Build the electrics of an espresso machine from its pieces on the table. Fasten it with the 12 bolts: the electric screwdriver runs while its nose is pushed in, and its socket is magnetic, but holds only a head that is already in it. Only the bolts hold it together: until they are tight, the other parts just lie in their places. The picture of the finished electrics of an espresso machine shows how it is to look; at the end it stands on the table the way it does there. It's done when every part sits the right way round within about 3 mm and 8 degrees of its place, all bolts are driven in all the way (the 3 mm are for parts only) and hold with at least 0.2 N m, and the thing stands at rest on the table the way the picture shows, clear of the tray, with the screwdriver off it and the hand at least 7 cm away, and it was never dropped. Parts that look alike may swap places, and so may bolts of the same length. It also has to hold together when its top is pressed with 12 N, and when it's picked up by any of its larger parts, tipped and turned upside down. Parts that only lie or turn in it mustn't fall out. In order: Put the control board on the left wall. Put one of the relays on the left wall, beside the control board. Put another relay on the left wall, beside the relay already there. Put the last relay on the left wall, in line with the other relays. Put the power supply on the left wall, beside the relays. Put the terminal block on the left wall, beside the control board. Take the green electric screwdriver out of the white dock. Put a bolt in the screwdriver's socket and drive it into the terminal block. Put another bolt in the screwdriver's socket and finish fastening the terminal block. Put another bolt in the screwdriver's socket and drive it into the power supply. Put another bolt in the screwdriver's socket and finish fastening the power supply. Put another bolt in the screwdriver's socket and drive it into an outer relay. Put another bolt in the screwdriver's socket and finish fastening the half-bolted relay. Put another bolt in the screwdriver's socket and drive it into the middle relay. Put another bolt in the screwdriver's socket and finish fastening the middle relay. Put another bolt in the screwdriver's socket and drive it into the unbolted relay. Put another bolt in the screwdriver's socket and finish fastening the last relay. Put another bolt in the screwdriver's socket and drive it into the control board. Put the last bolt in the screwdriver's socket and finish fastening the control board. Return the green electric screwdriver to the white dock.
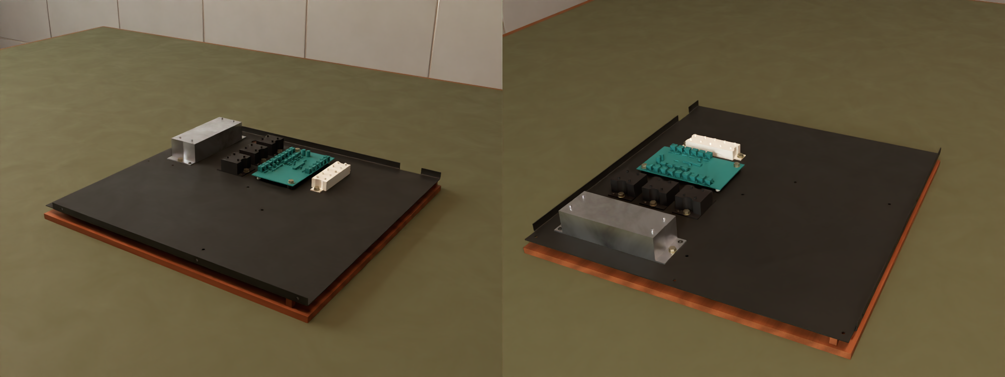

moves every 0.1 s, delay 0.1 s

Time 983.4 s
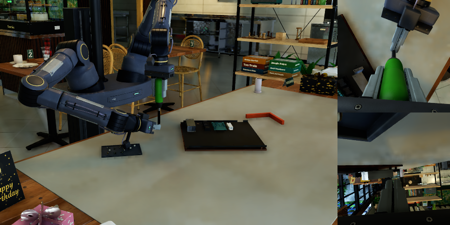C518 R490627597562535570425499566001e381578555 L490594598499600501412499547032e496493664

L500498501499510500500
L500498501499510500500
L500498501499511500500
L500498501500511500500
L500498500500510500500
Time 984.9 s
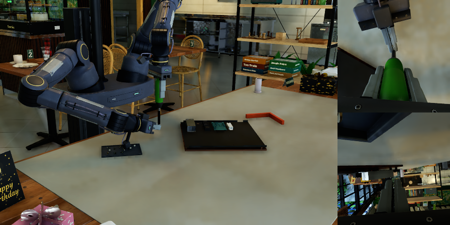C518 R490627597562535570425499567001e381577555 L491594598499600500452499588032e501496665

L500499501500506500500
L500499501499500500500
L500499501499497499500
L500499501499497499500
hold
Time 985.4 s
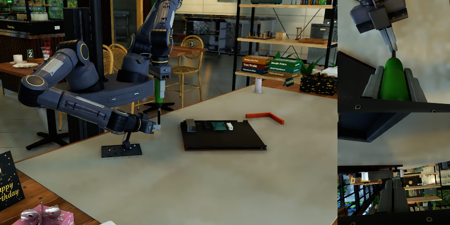C518 R490627597562535570425499566001e381577555 L491594598499600501456499590032e502496665

hold
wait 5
R499499502500500500514
R499499502500500500508 L500499501
hold
hold
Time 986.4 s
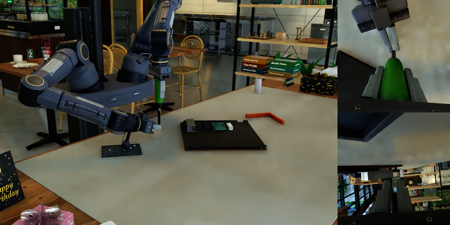C518 R490627598562535570425499567013e381577555 L491594598500600500455500589032e502496665

hold
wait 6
L500497501
L500496501
L500493502
L500492502500500500500
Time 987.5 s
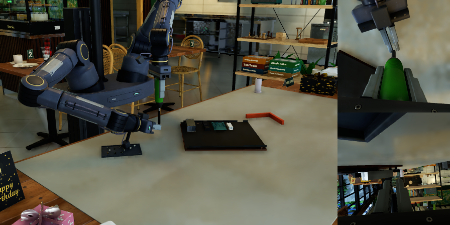C518 R490627598562535570425499566007e381577555 L491593598500600500455500589032e501496665

R500499501 L500492501
L499493501
L499494501
L500495501
hold
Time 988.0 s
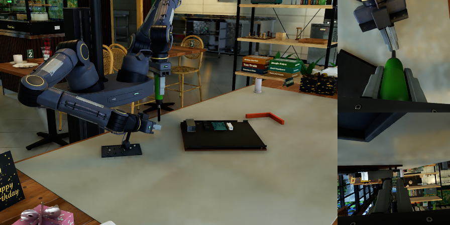C518 R490627597562535570425499566007e381577555 L491590598500600500455500589032e501494666

L500498502
hold
hold
hold
hold
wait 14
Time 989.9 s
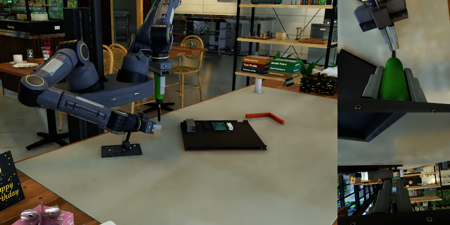C518 R490627597562535570425499566007e381577555 L491590598500600500455500589032e501494666

hold
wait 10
R499500500498499499500 L502499502500499500500
R496500498494498497500e497500500 L508499503500498500500
R492500496488495495500 L517499504500496500500
R487500493480491492500 L528499507500493500500
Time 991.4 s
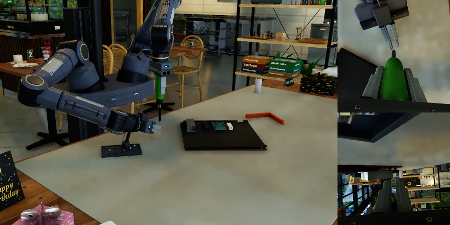C518 R490627597562536570424503565007e380577555 L492590598500600500454500589032e501495667

R484500490474488490500 L537499509500491500500
R481501487470485489500e490477499 L543500511500489500500
R478501486468482489500 L545500511500488500500
R477501486468480489500 L546500511499488500500
R478501486470478490500 L545501511499489500500
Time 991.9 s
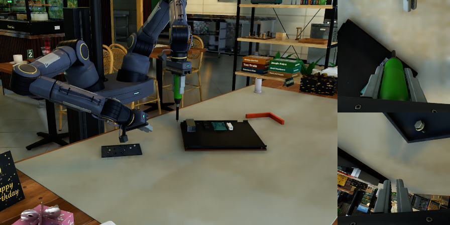C518 R480627591554558561416543534007e375566554 L512591602499600501439499579032e508495671

R478500486470476492500e494477500 L547500511500489500500
R478500485471475493500 L547501511500489500500
R478500485472474494500 L546500511500489500500
R478499485473473495500 L546499511500489499500
R477500486474471497500e499479502 L547500511500488499500
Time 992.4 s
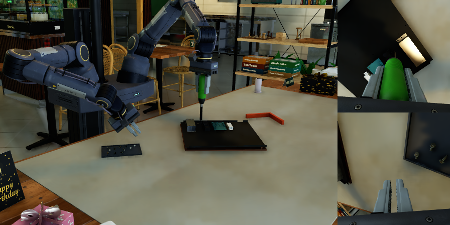C518 R469628582542580544425557467007e371553555 L537592607499600500424499565032e516500675

R478500486476471499500 L544501509500489500500
R478499484477470500500 L543502509500489500500
R478499484478468502500e502482503 L538504508499490500500
R478498484479468503500 L528505506499493500500
R478498485481468504500 L518507505500496499500
